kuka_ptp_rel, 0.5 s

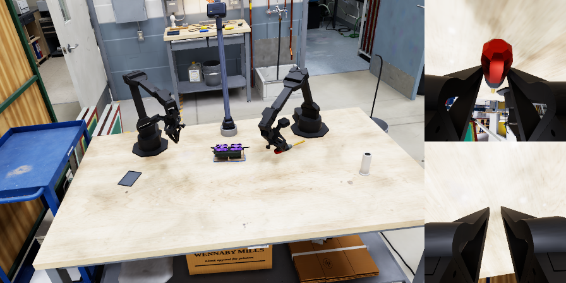R joints 37 -10 113 0 77 -38, 299 -290 165, 1 0 -100, 97 -25 1, 16. L joints 48 26 93 -9 93 165, 313 241 57, -24 49 -84, -90 -43 0, 30. Camera 1719 -132 1003, -85 1 -52, 7 99 -9

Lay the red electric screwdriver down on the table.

L: PTP_REL {A1 -0.66, A2 2.47, A3 1.03, A4 -0.54, A5 -0.46, A6 0.28}
L: GRIP(19.9)
